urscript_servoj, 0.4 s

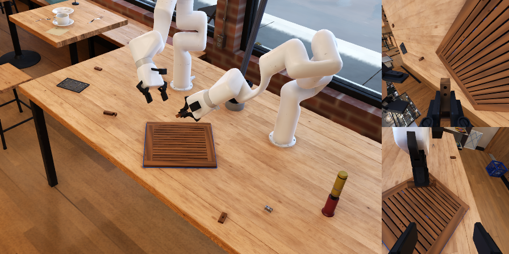R joints 46 -12 -27 144 73 36 -133, 467 -98 208, 23 75 -62, 96 -8 26, 81. L joints 105 -28 -70 150 41 8 -10, 428 35 181, 19 -69 -70, 8 72 -69, 13. Camera 1456 942 1137, -61 -52 -60, -68 73 6
servoj([0.7957, -0.2021, -0.4745, 2.5104, 1.2758, 0.6354, -2.3203]) # right
rq_move(23) # right
servoj([1.8247, -0.4816, -1.2139, 2.6095, 0.7180, 0.1388, -0.1806]) # left
rq_move(219) # left

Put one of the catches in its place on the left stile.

servoj([0.5995, -0.2925, -0.4740, 2.5873, 0.9314, 0.5937, -1.8727]) # right
servoj([1.4671, -0.0611, -0.6898, 2.4977, 0.5342, 0.3538, 0.6471]) # left
rq_move(235) # left
